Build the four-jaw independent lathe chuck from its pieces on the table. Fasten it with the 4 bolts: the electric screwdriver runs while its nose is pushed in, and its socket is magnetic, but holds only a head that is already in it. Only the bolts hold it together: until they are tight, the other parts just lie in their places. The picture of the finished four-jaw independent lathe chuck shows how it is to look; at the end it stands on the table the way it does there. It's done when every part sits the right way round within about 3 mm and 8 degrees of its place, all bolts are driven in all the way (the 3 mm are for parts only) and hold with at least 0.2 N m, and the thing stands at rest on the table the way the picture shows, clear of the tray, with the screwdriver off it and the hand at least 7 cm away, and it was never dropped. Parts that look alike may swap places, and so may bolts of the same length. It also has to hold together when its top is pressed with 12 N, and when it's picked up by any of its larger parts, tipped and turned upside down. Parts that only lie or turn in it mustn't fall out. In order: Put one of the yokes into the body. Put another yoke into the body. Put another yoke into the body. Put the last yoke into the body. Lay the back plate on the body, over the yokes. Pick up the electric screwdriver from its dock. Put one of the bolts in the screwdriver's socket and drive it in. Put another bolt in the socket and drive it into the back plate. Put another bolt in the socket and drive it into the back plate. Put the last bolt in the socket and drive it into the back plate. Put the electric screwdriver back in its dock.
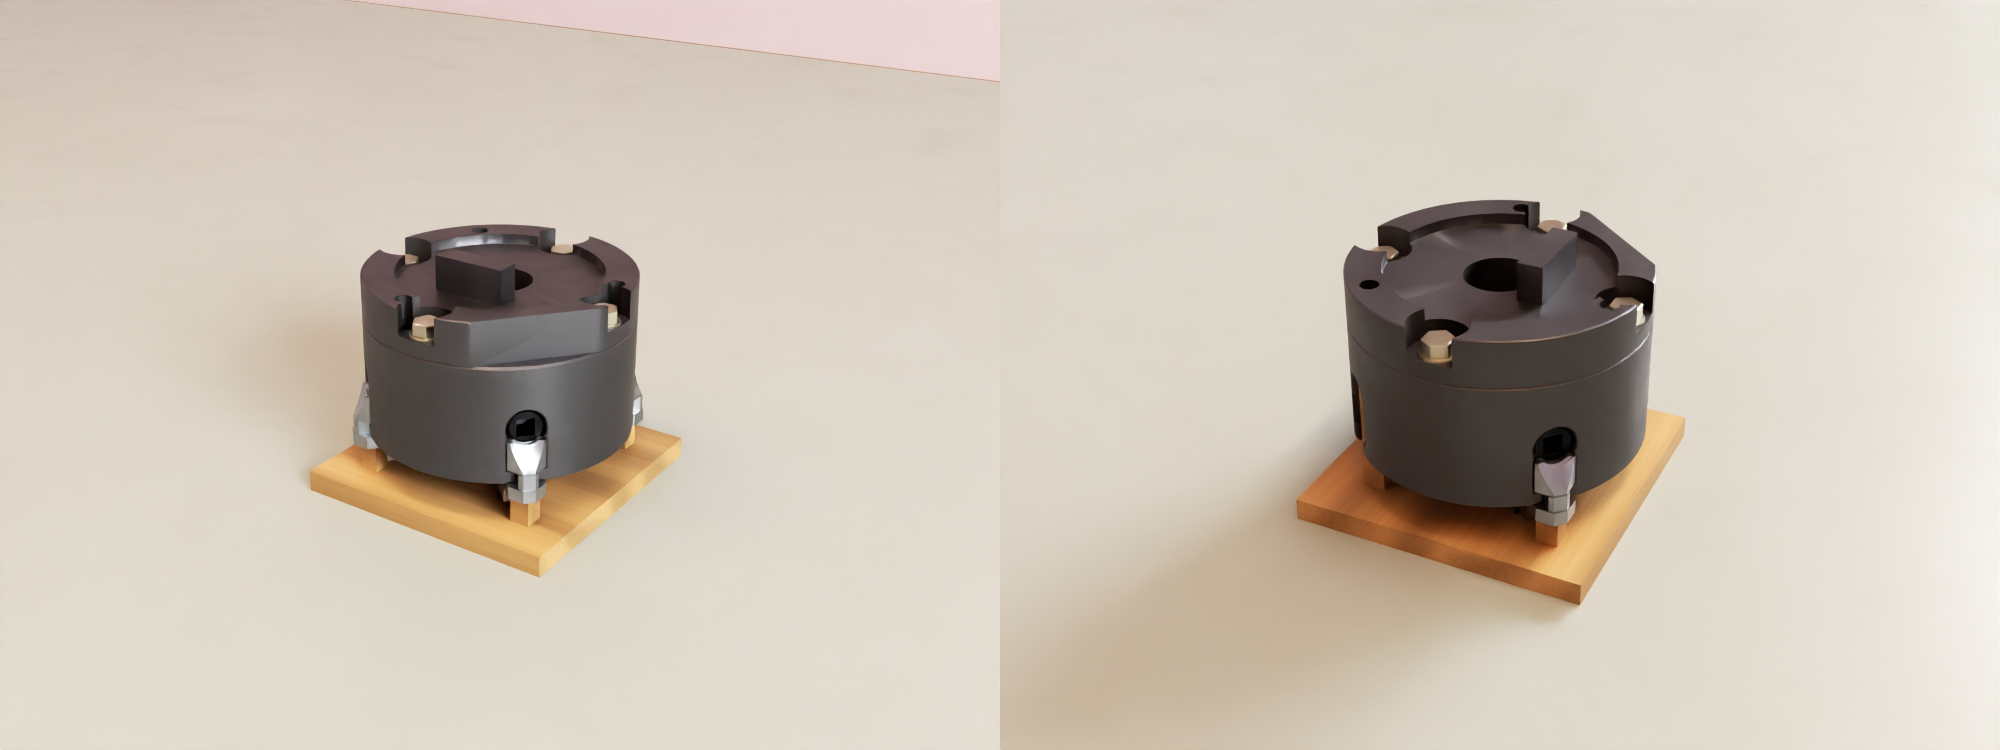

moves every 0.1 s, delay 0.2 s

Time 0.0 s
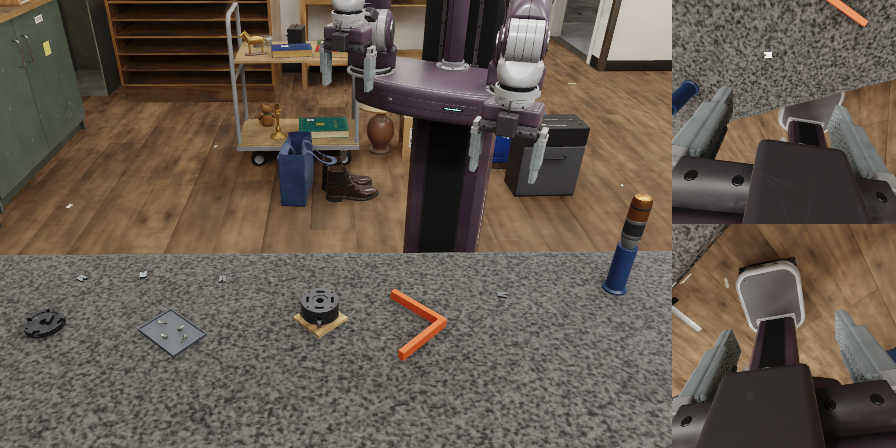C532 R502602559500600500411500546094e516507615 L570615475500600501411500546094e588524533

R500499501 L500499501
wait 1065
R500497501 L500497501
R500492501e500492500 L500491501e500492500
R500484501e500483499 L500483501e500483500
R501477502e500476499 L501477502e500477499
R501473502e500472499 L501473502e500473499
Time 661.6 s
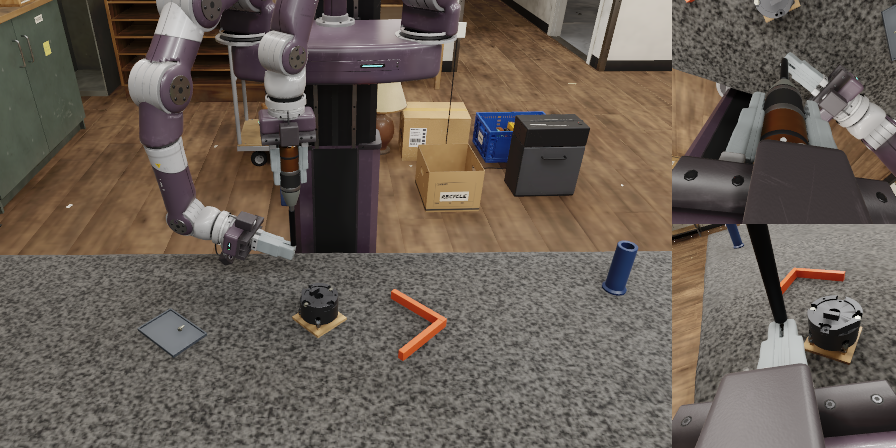C532 R475661481595522476476500403002e418579493 L474621481500600501401500483037e500504508

hold
hold
hold
hold
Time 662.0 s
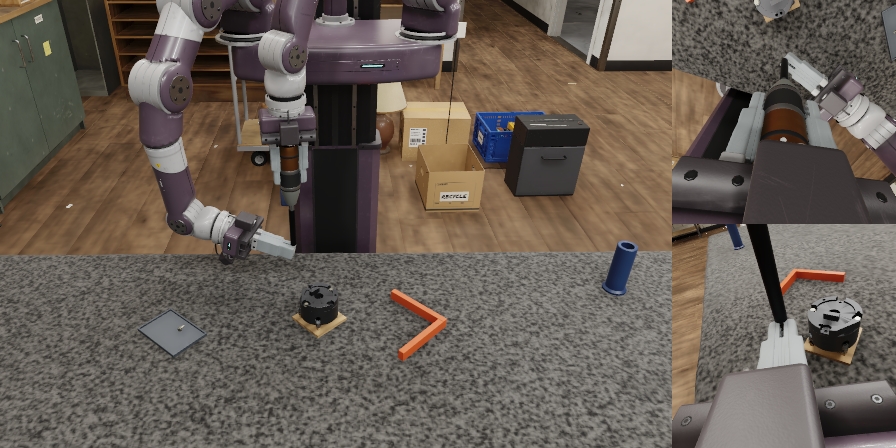C532 R475661481595522476476500403002e418579493 L474620481500600501401500483037e500504508

hold
hold
hold
hold
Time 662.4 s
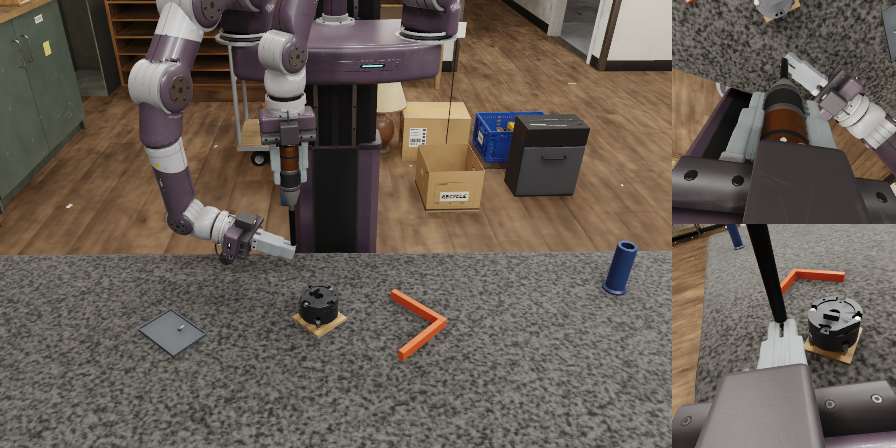C532 R475661481595522476476500403002e418579493 L474620481500600501401501483037e500504508

hold
hold
hold
hold
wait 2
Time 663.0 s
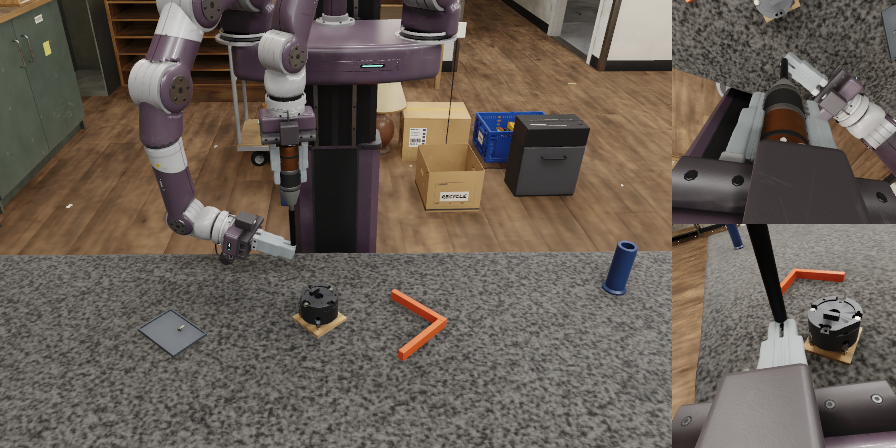C532 R475661481595522476476500403002e418579493 L474620481500600501401500483037e500504508

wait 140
R501500501500500500514
R501500501500500500511
hold
hold
R500499501
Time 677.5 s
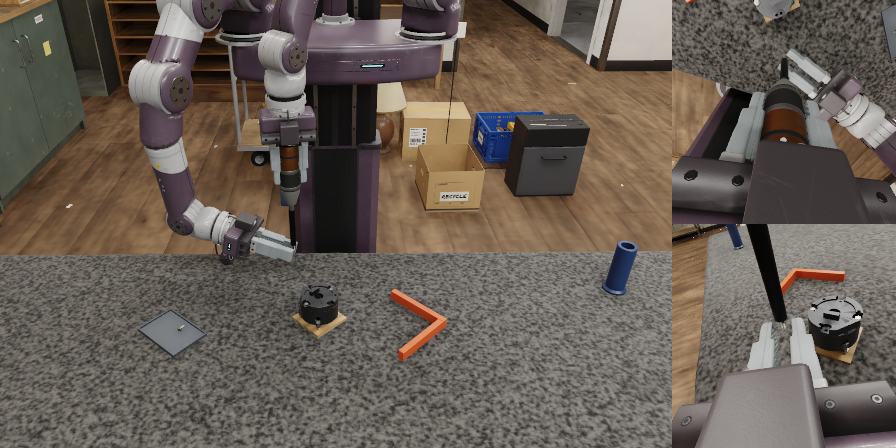C532 R475661481595522476476500403013e418580493 L474620481500600501401501483037e500504508

R498498502 L502498501
R494498500500501501500 L503498500
R489497496500504501500 L504499499
R484497490500507502500 L505500496
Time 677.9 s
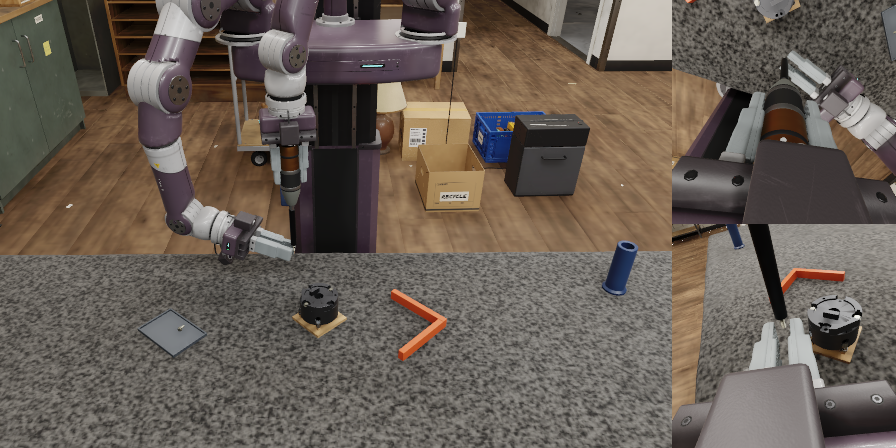C532 R473661481594522476475500403013e417579494 L475620481500600501401500483037e500504508

R480498483501510506500 L507501492
R476500476502512509513 L509502488
R472502471504514512500 L510503485
R469503469507516515500 L509505483
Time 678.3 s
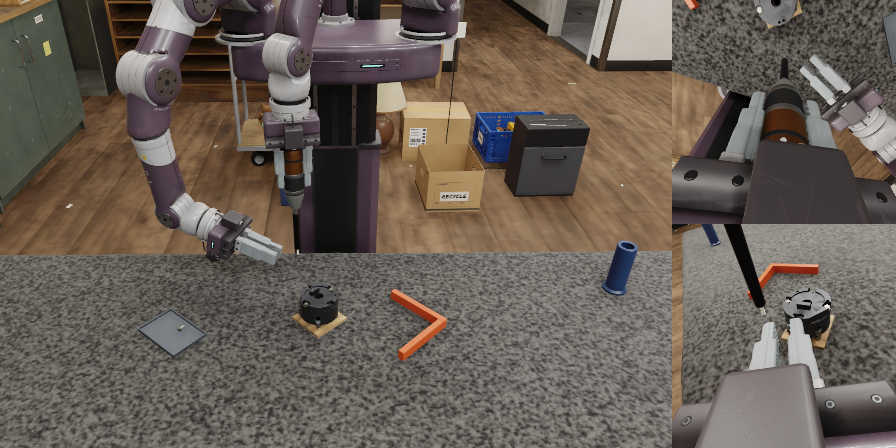C532 R464660473588530463462499408026e412574495 L477622477500600501401501483037e502505505

R468504468510518517500 L509508482
R467505469512519519500 L508509484
R465506473514519520500 L507509488
R462506477515520519500 L505507492
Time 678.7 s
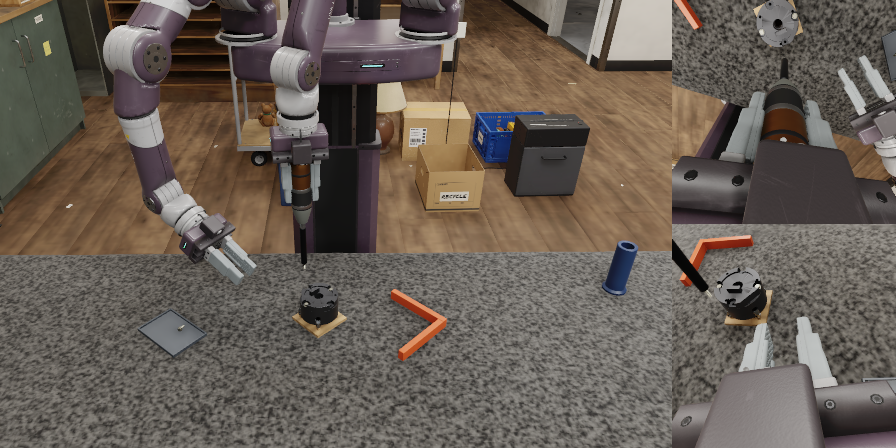C532 R450663459566555449439499421026e412562491 L481626469500600501401501483037e503510500

R460506482516522518500 L503505496
R460506487517523517500 L502503499
R462505494518524516500 L501501501
R466505499519525514500
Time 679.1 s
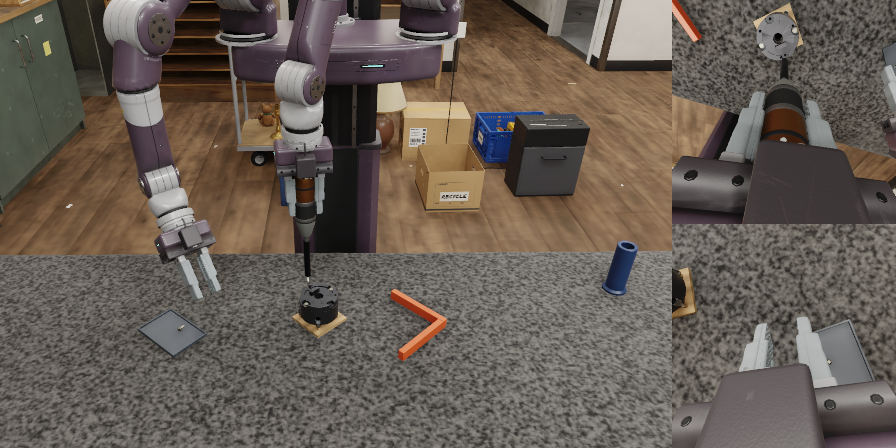C532 R432666450531581450418496443026e417550486 L482629466500600501401501483037e504513497

R472505504520526511500
R478504507520528508500 L501498501
R486504510519529505500
R494505510518528502500
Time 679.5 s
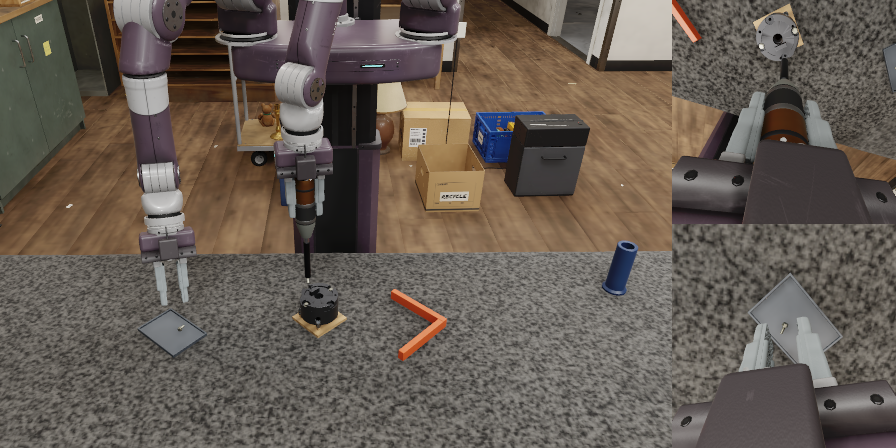C532 R419668451501595470403494478026e424545483 L482629466500600501401501483037e504514497

R500507509516525500500
R503510508513521499500
R510513506509516496500
R514514503505511494500
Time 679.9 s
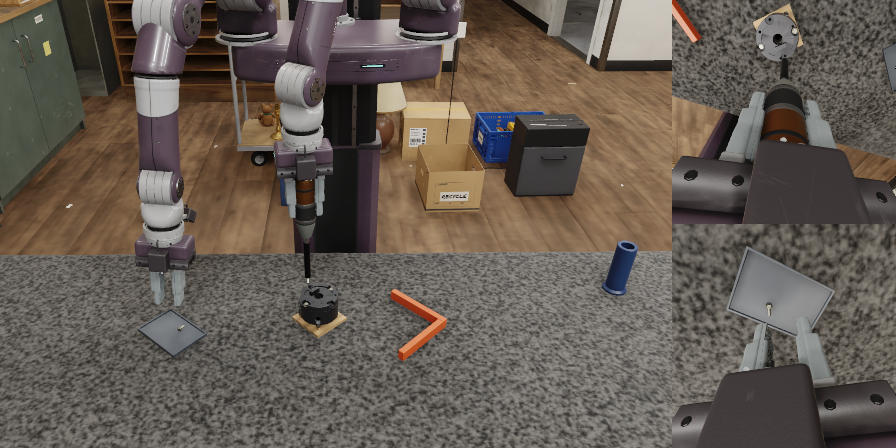C532 R418672455494600495401494514026e429550484 L482629466500600501401500483037e504514497

R510513501502506496500
R505511500501502498500
R503508501
R501505501
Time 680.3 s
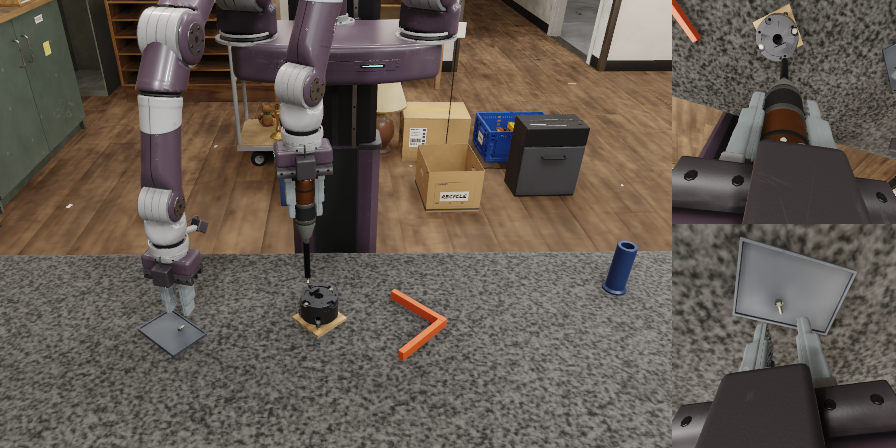C532 R422678456500600501403499525026e430557482 L482629466500600501401500483037e504514497

R501502501499500500500
hold
hold
hold
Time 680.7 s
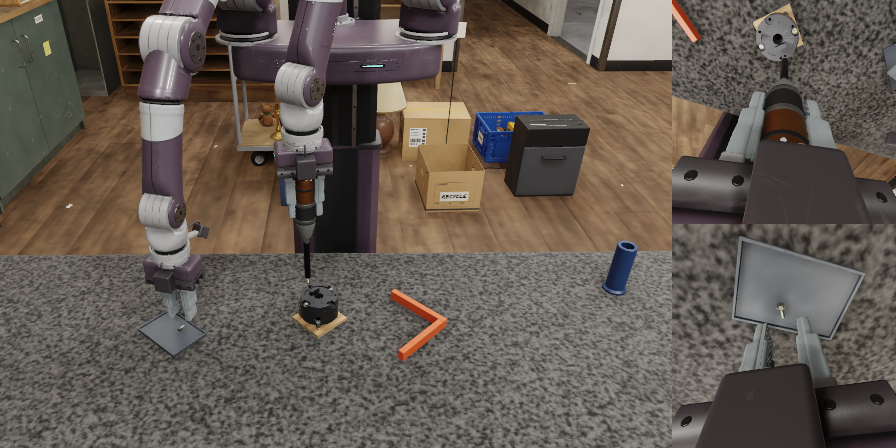C532 R422680456500600500403500525026e430559483 L482629466500600501401500483037e504514497

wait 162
R500499501501500500484 L501500501
R500500501502500499500 L500504502
R501501501504500499500 L500506502
R501502501508500498500 L500506501
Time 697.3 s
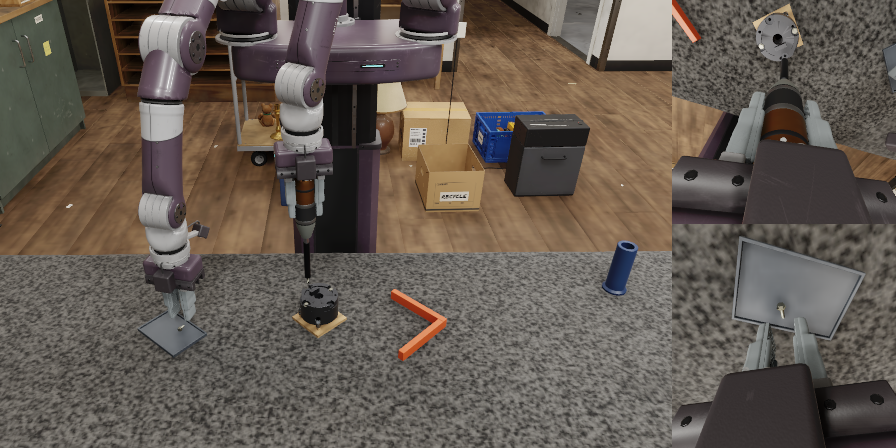C532 R422680456500600501403500525010e429559483 L482630466500600501401501483037e503515497

R501503501510500498500 L501505501
R501505501510501498500 L501503501
R501505502509501498500 L501501501
R501505502506500498500 L501500501
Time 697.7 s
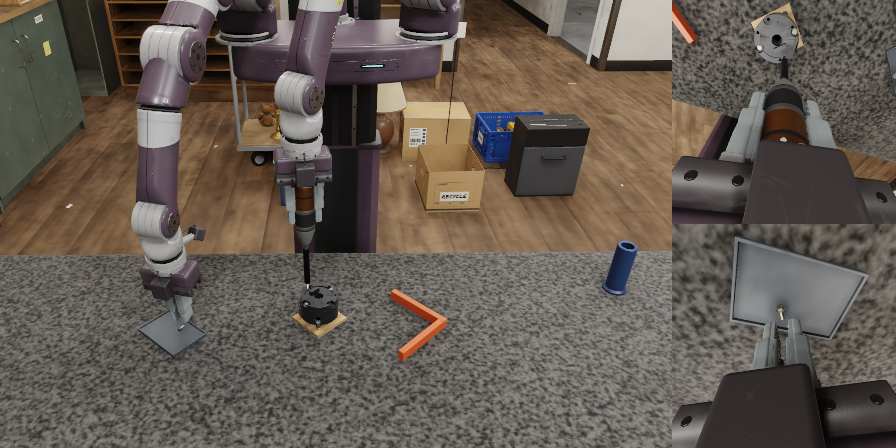C532 R422682455503599514403500525010e429566482 L482634466500600501401501483037e503517496

R501505502503500499500 L501500502
R501504502
R501502501500500500500 L502499502
R501502501 L501499502
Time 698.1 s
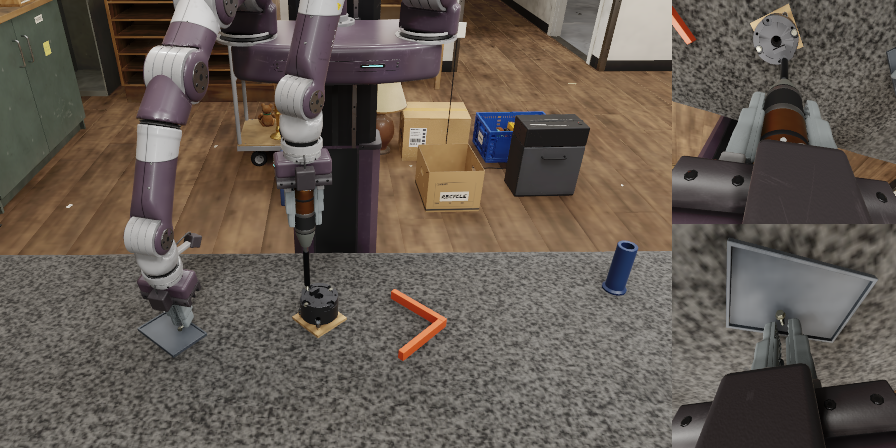C532 R422685456506597522403500526010e430572482 L482634466500600501401500483037e503518496

hold
L500498501
hold
L501499501
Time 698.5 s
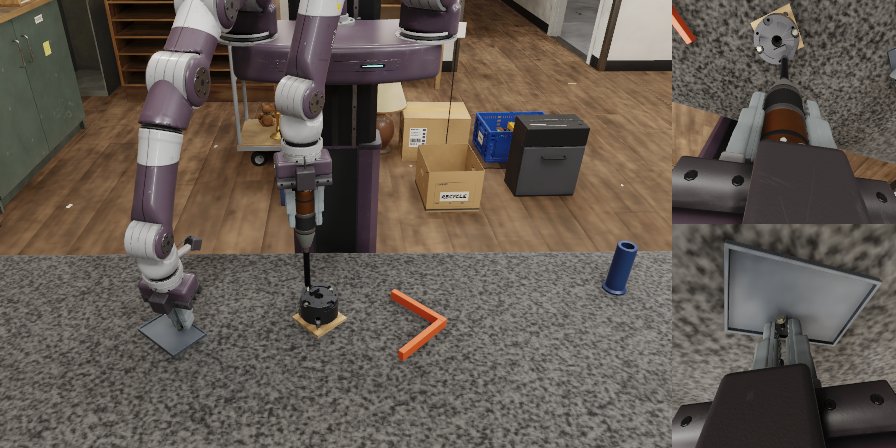C532 R422686456506597522403500525010e430573482 L482635467500600501401501483037e502518496

hold
L501499501
hold
hold
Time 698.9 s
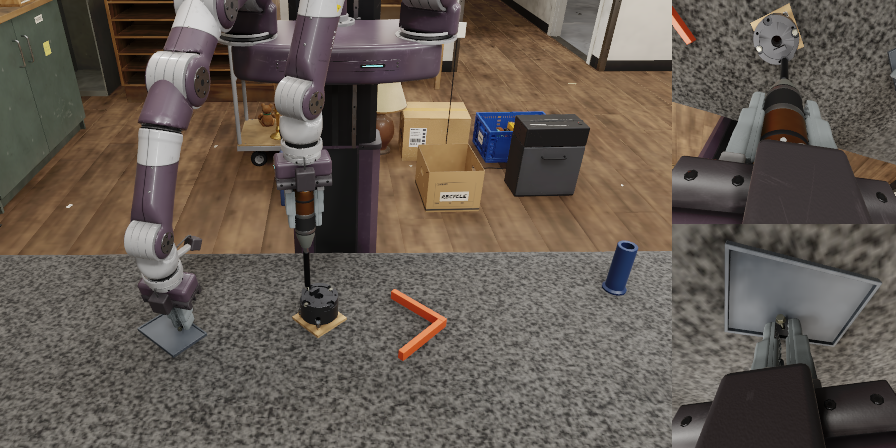C532 R422686456506597522403500525010e430573482 L482635467501600501401501483037e502518496

L501498501
hold
R501499501500500500490
hold
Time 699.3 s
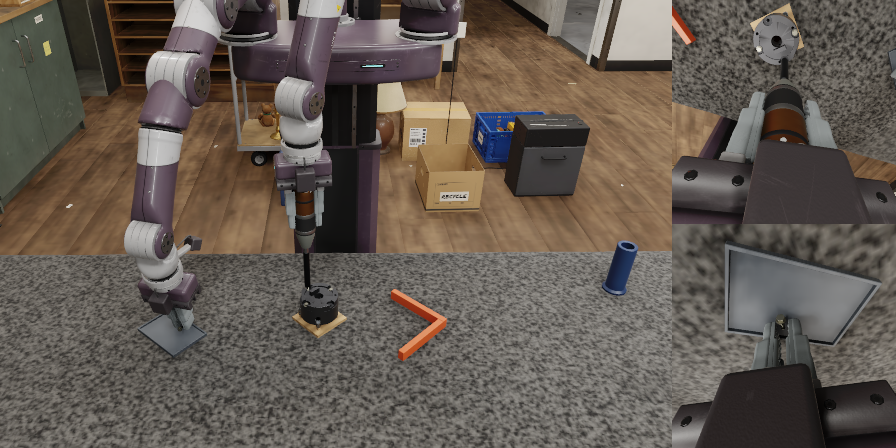C532 R422686456506597522403500525010e430573482 L482635467500600501401501483037e502518496

hold
hold
hold
hold
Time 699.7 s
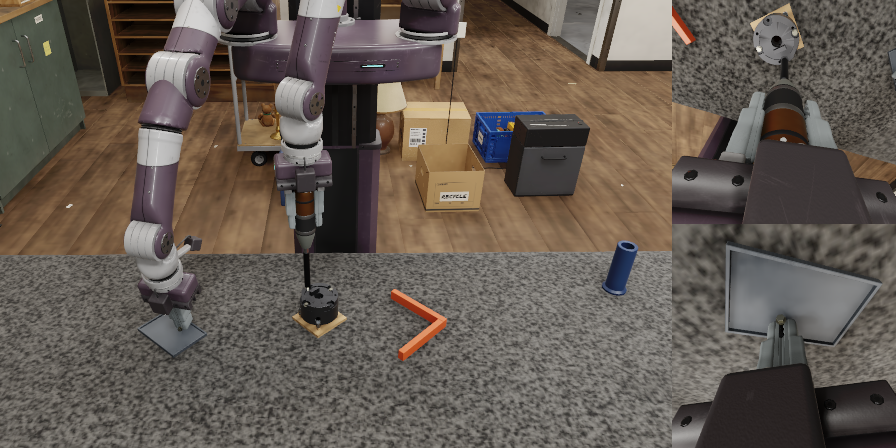C532 R422686456506597522403500525003e430573482 L482635467500600501401501483037e502518496

hold
hold
hold
hold
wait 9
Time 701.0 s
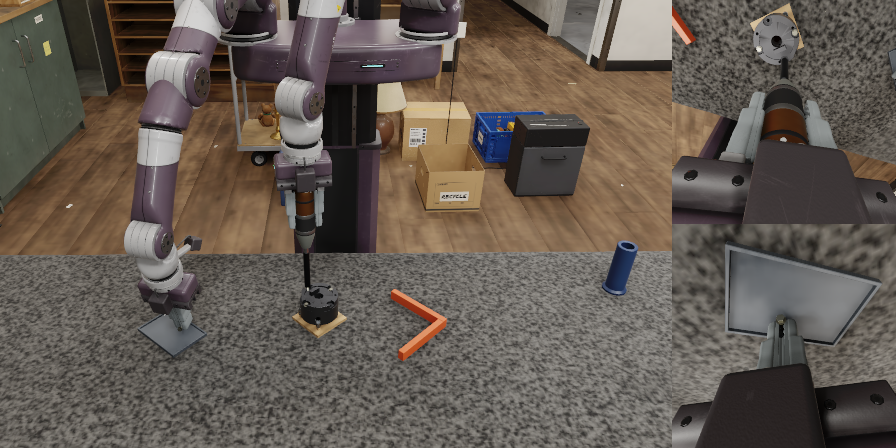C532 R422686456506597522403500525003e430573482 L482635467500600501401501483037e502518496

hold
hold
R501498501 L501499501
R501496501 L501502501
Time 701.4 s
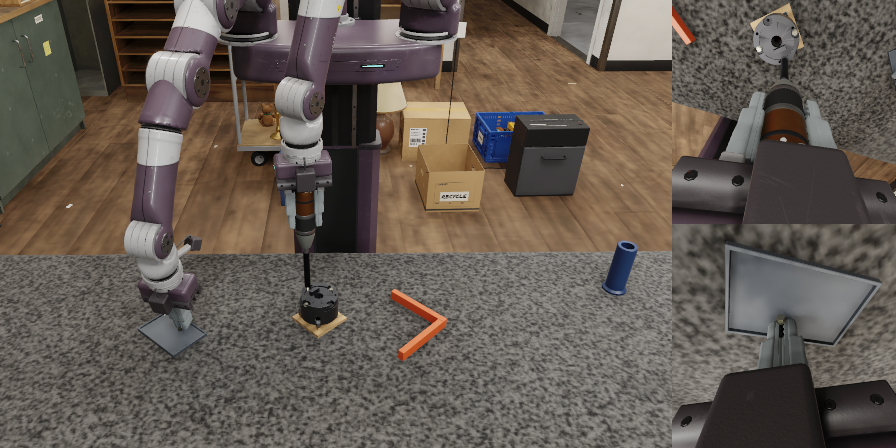C532 R422686456506597522403500525003e430573482 L482635467500600501401501483037e502518496

R501494501498500501500 L501503501
R500492500497500501500 L501503502
R501489509499499501500 L501503502
R502487523504498501500 L501505502
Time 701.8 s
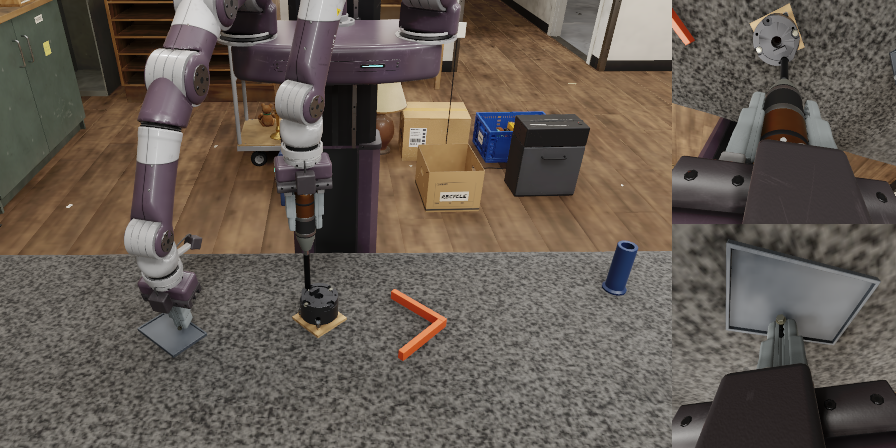C532 R422684456505598520403500525003e429570482 L482637466501600501401501483037e502519496

R496486529505495504500 L501505501
R486487528503491508500 L501506501
R478487520497484511500 L501506501
R476487508491478511500 L501507502
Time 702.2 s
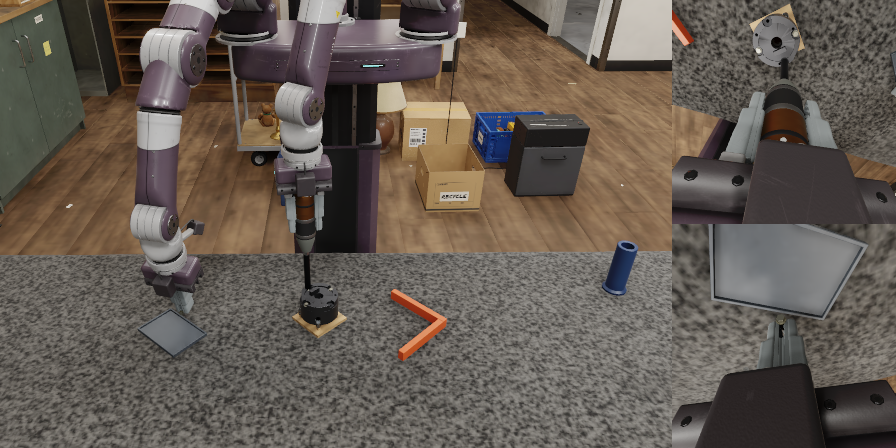C532 R420679465500597523402495520003e429560482 L482638466501600501401501483037e502521495

R492488495485472504500 L501508502
R515490486481466494500 L501509502
R529490481479464488500
R534490479477464487500
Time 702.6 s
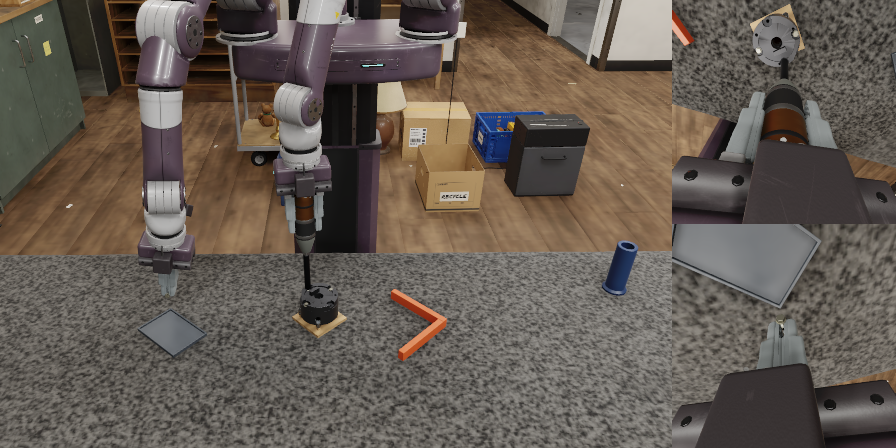C532 R414674466486599503402487486003e429550486 L481638466501600501402502483037e502521495

R540490483475466486500
R548489490476468483500
R555488501479470480500
R560489512482472477500
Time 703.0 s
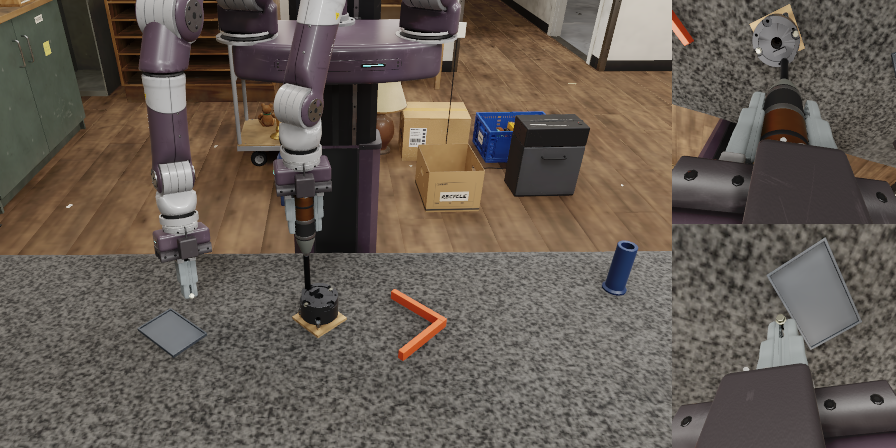C532 R430670459513594468420491441003e427549491 L482638466501600501402501483037e502521495

R560489522484473474500
R557489529487475473500
R549489533490478475500
R540490534493481479500
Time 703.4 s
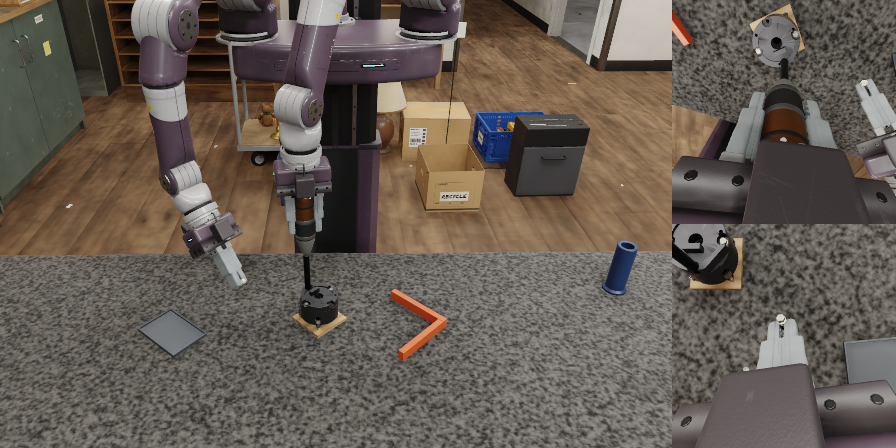C532 R456666465557572461448496415003e423557492 L482638466501600501402501483037e502521495

R530492529495485483500
R521494524497489487500
R512496516499493491500
R506498509500496495500
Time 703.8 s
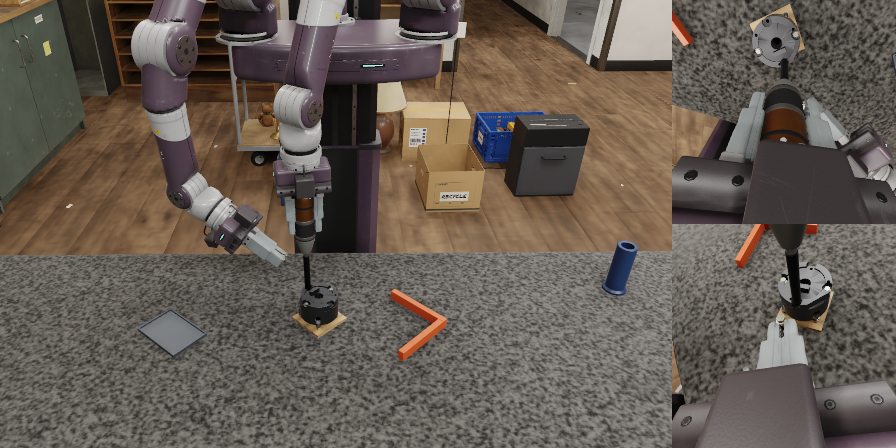C532 R471662478584548474471499404003e422566493 L482638466501600501402501483037e502521495

hold
hold
hold
R501499501
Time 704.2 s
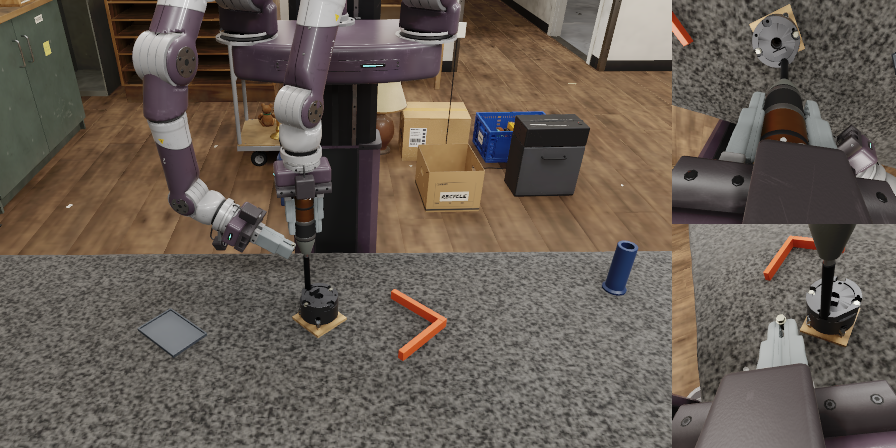C532 R474661481588543478476500403003e422568494 L482639466501600501402501483037e502522495

hold
R501499500499500500500
hold
R500500501
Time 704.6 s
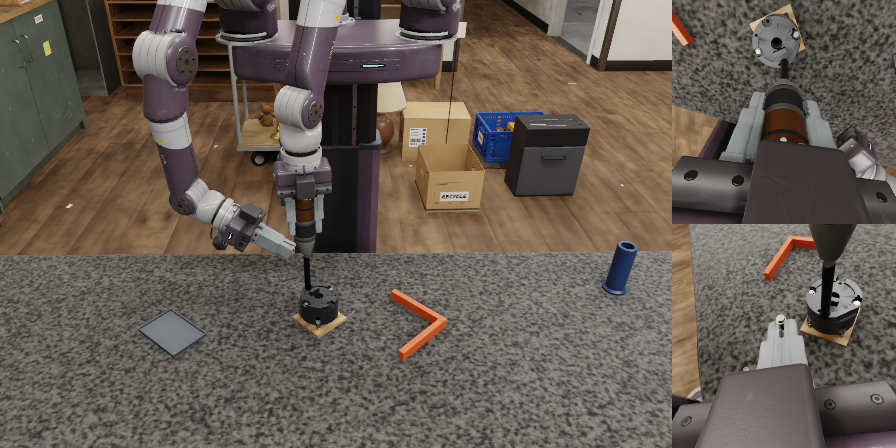C532 R474661481588543478476500403003e422568494 L482639467501600501402501482037e502522495

R500500501
hold
hold
hold
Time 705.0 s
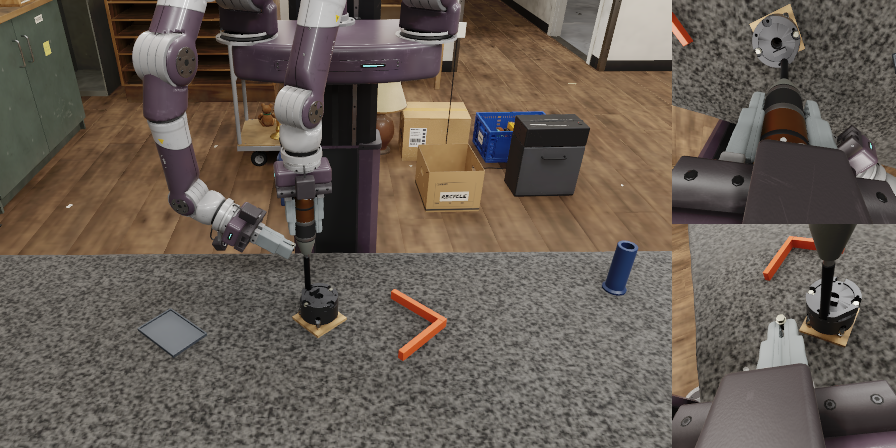C532 R474661481588542478476500403003e422568494 L482639467501600501402501483037e502522495

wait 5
L501503502
L501500502
L501495501
L501489501
L501482502
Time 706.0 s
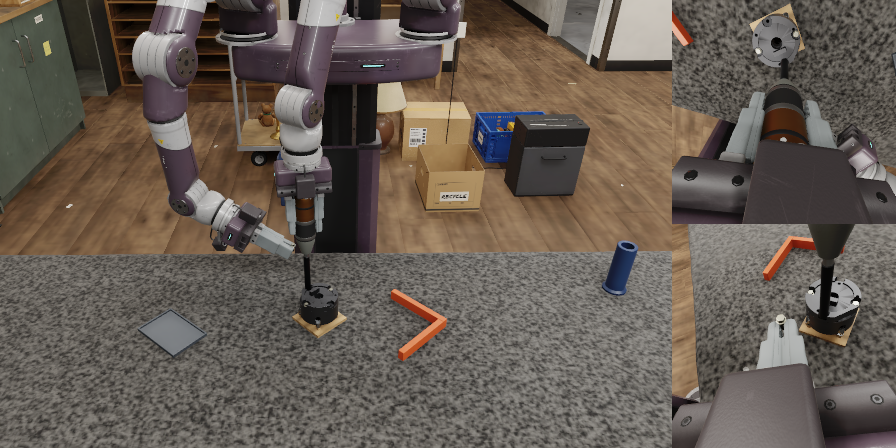C532 R473661481588542478476500403003e422568494 L482638467501600501401501483037e502521495

L501474502
L501471503
L500469504
L498471507
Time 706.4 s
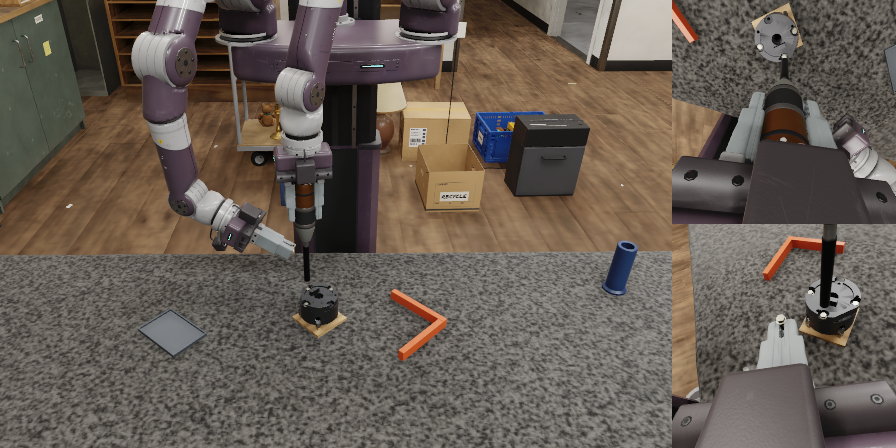C532 R473661481588542478476500403003e422568494 L482628467500600501401500483037e504513498

L496474511
L493478515500501500500
L492483519
L492488521
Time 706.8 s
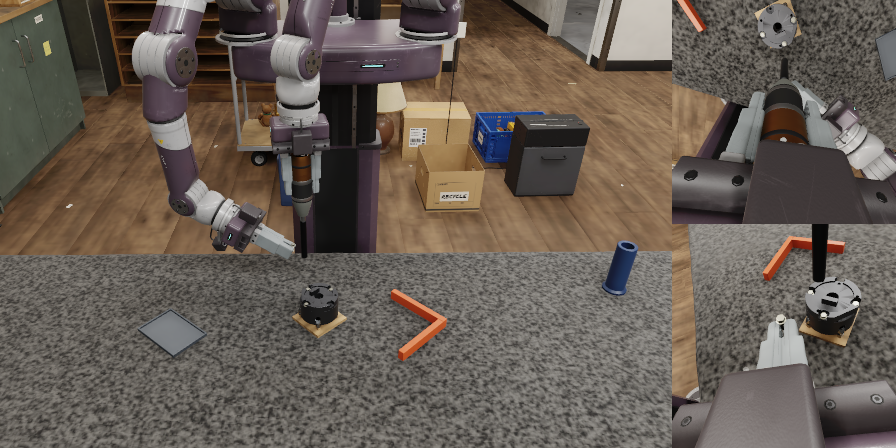C532 R473661481588542478476500403003e422568494 L480618471500600500401500483037e504504504

L493492520
L493495516501501500500
L495497513
L497497508
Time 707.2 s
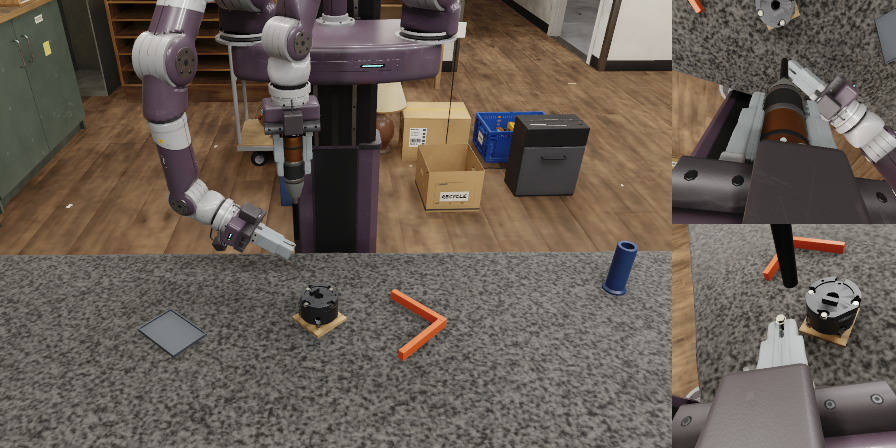C532 R473661481588542478476500403003e422568494 L476614479501600501401501484037e503500509

L500498504
L501498502
hold
hold
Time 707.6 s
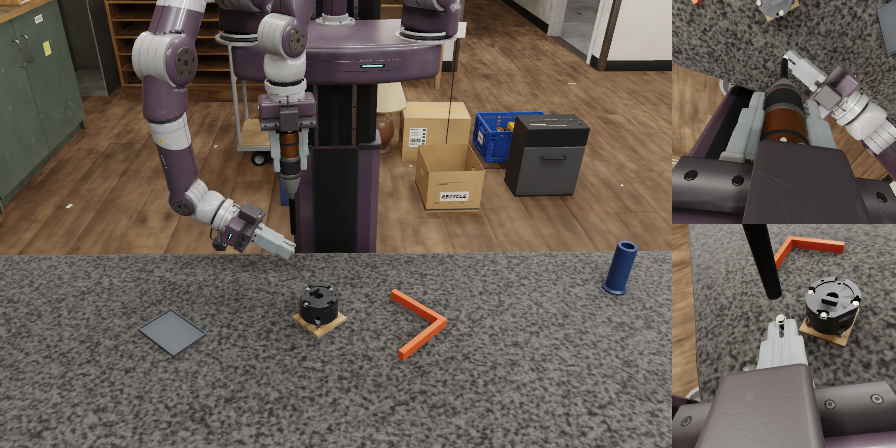C532 R474661481588542478476500403003e422568494 L475614481500600501401501484037e502500510

R501499501
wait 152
L501499502
L500504502
L499509502
L499510502
L500507501
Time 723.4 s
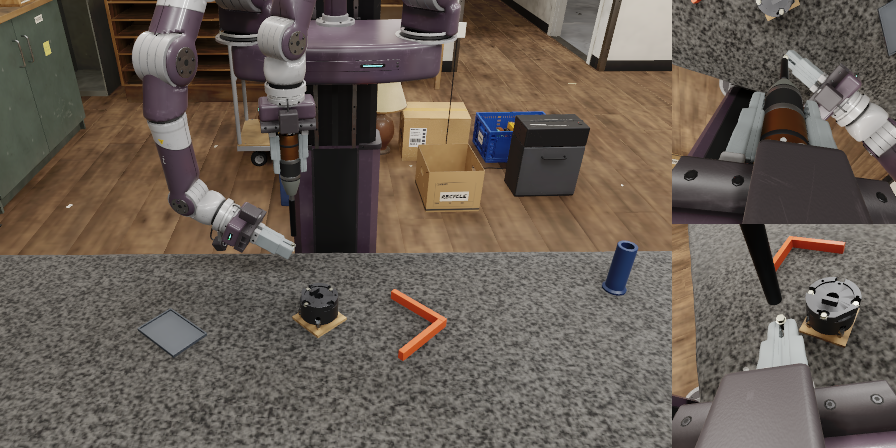C532 R474661481588542478476500403003e422568494 L474617481501600501401501484037e501502509

L501505501
L501504501
L501502501
L501501500499503500500
